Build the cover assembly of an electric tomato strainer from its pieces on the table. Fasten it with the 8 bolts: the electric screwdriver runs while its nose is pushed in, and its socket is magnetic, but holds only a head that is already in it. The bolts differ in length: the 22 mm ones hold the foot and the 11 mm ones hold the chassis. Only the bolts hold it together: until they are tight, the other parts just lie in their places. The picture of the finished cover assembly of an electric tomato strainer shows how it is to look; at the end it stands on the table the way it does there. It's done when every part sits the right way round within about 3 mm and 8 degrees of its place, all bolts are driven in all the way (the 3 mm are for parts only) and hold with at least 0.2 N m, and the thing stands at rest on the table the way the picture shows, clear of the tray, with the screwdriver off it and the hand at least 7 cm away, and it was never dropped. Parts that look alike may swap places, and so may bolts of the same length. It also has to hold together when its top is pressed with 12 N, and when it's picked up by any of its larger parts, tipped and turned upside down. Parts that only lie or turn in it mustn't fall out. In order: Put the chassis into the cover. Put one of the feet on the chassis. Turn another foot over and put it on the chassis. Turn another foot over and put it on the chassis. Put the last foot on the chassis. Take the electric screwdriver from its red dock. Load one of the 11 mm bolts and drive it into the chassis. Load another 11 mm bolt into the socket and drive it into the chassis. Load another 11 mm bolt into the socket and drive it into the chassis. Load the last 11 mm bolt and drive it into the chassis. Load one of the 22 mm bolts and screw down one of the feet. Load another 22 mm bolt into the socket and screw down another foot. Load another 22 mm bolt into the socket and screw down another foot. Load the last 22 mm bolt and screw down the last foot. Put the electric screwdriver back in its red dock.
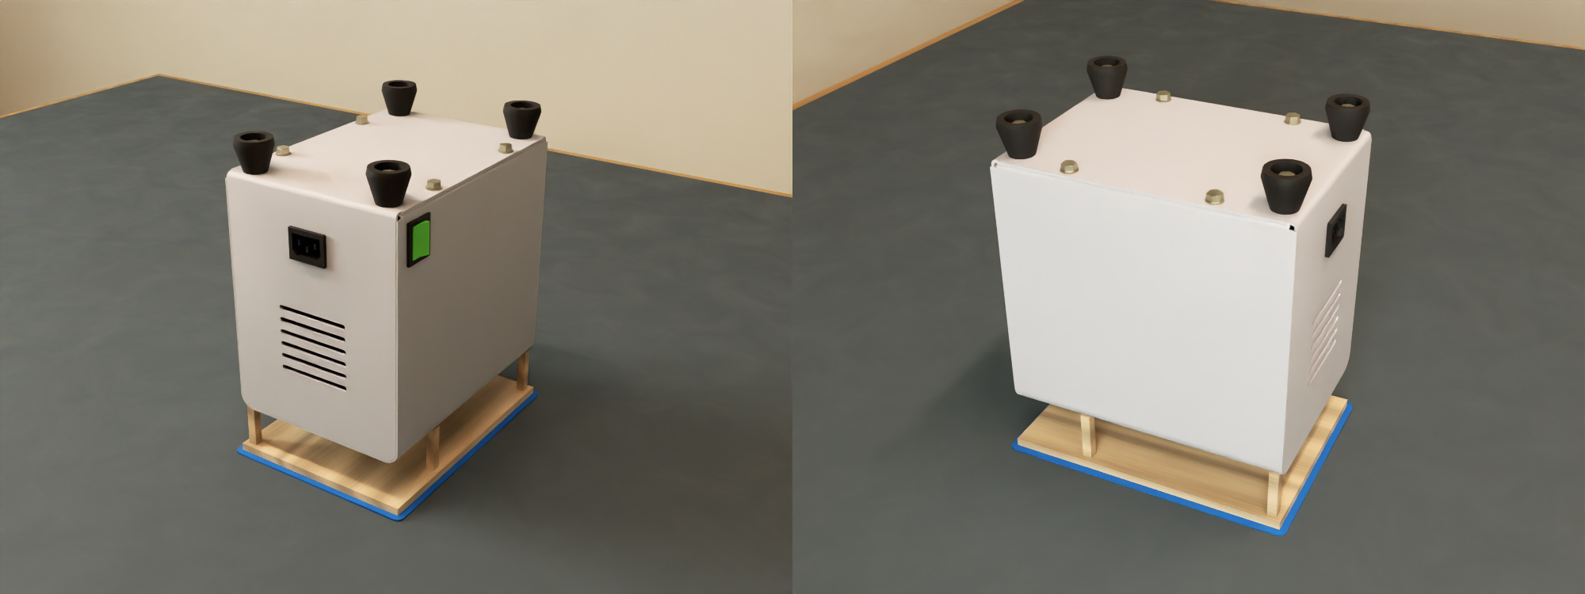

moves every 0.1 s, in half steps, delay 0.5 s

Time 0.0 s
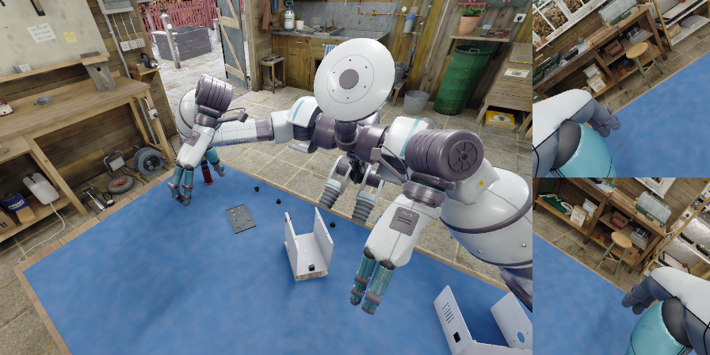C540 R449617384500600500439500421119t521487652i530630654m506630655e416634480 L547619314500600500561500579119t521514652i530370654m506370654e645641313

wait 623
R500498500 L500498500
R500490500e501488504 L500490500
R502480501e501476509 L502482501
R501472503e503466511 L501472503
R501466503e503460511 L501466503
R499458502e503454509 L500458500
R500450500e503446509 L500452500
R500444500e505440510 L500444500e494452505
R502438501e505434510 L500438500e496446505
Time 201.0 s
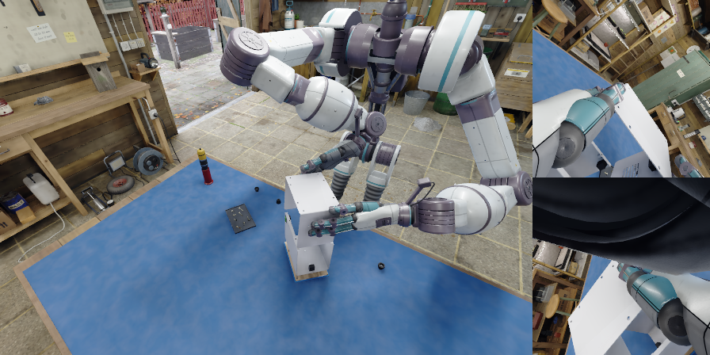C540 R542627387481529406418548531035t572628592i538677620m506689626e482546435 L546634382442512580578479560035t572372591i538323619m506310626e697654404

Ri503490510 Lm500512512
Ri503490510 Lm500513513
Rm502486513
hold
hold
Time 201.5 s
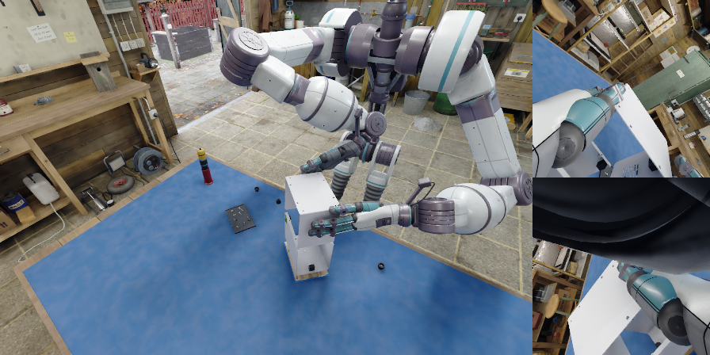C540 R542627387481529406418548531035t572628592i537677620m506689626e482546435 L546634382442512580578479560035t572372591i538323619m506311625e697654404

Rm502486514 Lm501513513
Ri503491509
hold
Rm502486514 L495502524m501512513
R503500484492486498500 L495506524503516499500
R503506484 L495510524503516497500
R503508484492488498500 L495512524m500512512
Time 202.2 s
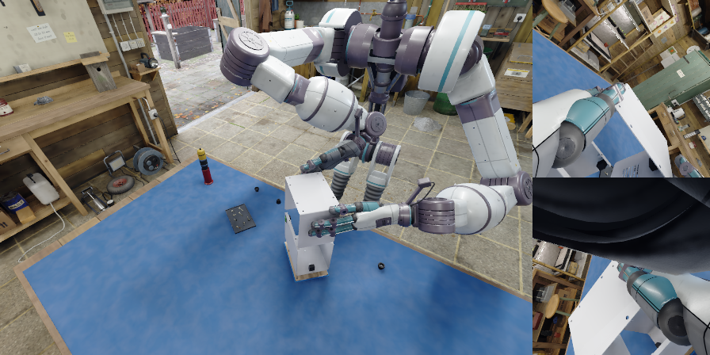C540 R542627387481529406418548531035t572628592i538677620m506689626e482546435 L546634382442512580578479560035t572372591i538323619m506311626e697654404

R503508482 L495514524i501511512m500511511
R503508482 L495514522
R503510482 L493514521
R505510485492486500500 L493512521m500512512
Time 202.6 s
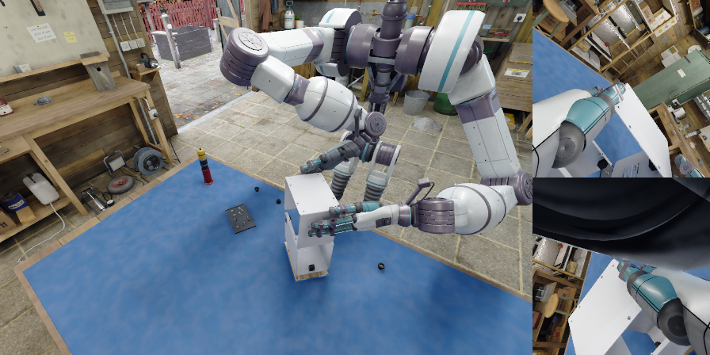C540 R542628387482529406419549531035t572628592i538677619m506690625e482547436 L546635382442513580577478560035t572372591i538323619m507310626e698654404

R505508485i502490510 L493512521
Rm502485515 Lm501512512
hold
Li502511511
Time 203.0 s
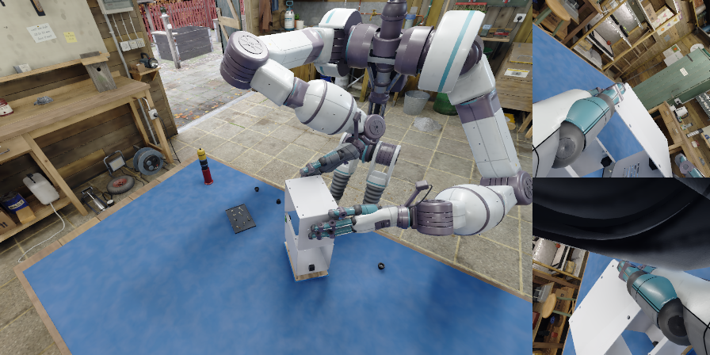C540 R541631387482530406419550532035t572628592i538677619m506690625e482549435 L546638382442513580577477560035t572372591i537322619m506310626e698654404

hold
hold
Li502510510
hold
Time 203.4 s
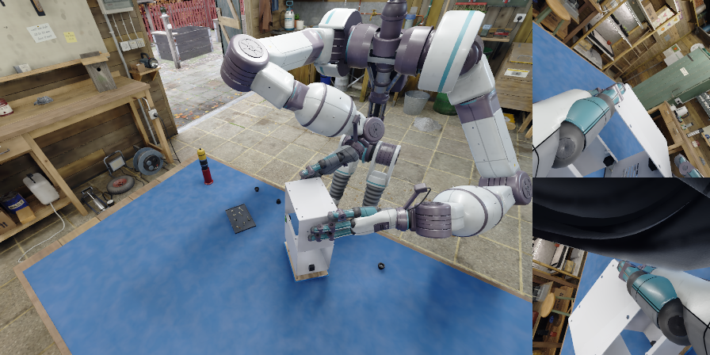C540 R541633387482530406419550532035t572628592i538677619m506690626e482550435 L546640382442513580577478560035t572372591i537322619m506310626e698655405

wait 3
Li503511510m502512512
hold
Rm501485514
Li502511511
Li502512512
Li501512512
Rm502486513
Lm500512511
Li501512512
hold
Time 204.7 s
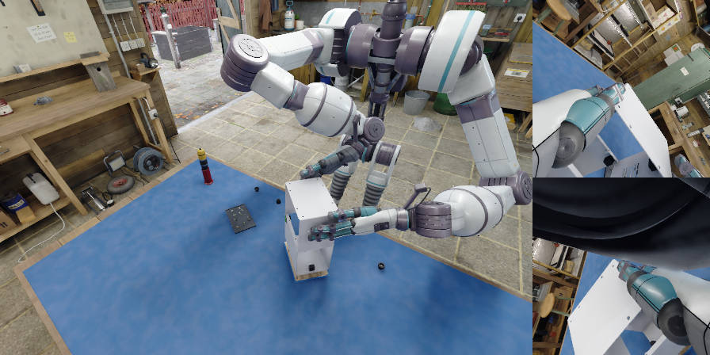C540 R541633387482530406419550532035t572628592i538677620m506689626e482550435 L546640382442513580577477560035t572372591i538323619m507310626e698655405

Ri502491509 Lm500513512
Lm501514513
Lm501512512
Li501512512
Rm502486514
Lm500512513
Ri502491510 Li501511512
Rm502486514 Lm500513513
hold
Lm501513513
Ri502491510 Li501510511
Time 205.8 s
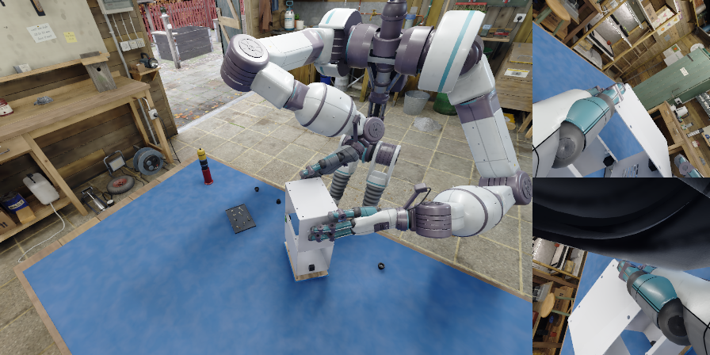C540 R541633387482530406419550532035t572628592i538677619m506689626e482550435 L546640382442513580577478560035t572372591i538323619m506311625e698655405

Rm502485515 Li501510510m501512512
Ri502490510 Li501512512
Li501514513
Li502511511
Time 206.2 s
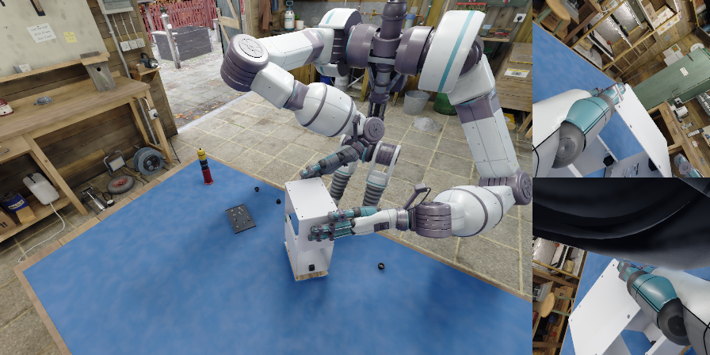C540 R541633387482530406419550532036t572628592i538678619m506690625e482550435 L546640382442513580577478560035t572372591i537323620m506311626e698655405

hold
Rm502485515 Li502510510
hold
Ri503490510
R503498484m503484515 L495504522m502512512
R503516484 L495522522i502510510
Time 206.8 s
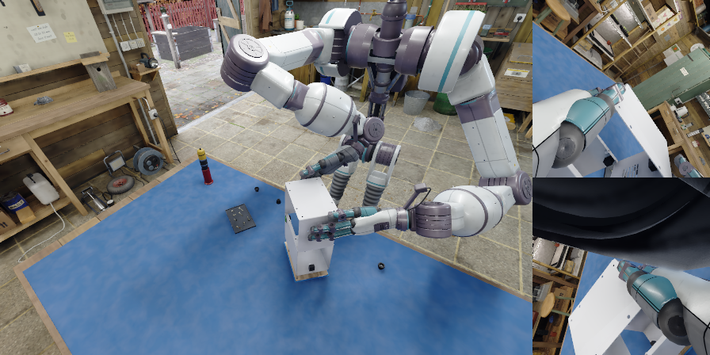C540 R541633387482530406419550532035t572628592i537678619m506690625e482550435 L546640382442513580577478560035t572372591i537323620m506311626e698655405

R503538482 L495542522m502512511
R503552482e510524488 L495554522
R502556482 L496556520m501512512
R503554484m502486514 L498558520i501511510
R503554484i502491509 L495560522504516501500
R503554482i502491509 L495562522i500511510m500512513
R505556483 L495564522i500511511
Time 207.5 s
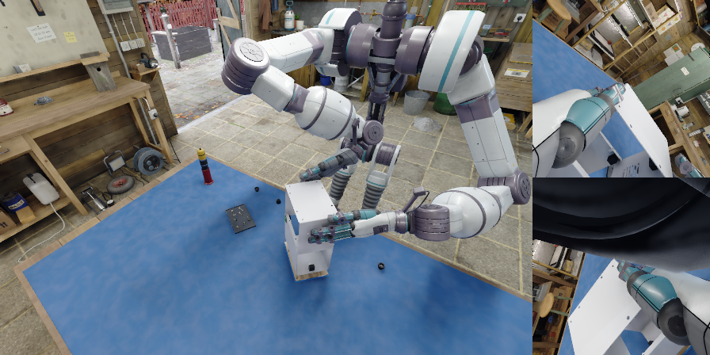C540 R541637387482530406419550532035t572628592i538677620m507689626e482554435 L546644382442513580577478560035t572372591i538323619m507310626e698656407

R503552482493486502500m502487513 L495560522m500513513
R502544482e511516491 L497554524
R503530484i502492509m502487513 L497538524i500512512
R503518484 L495524524504516501500
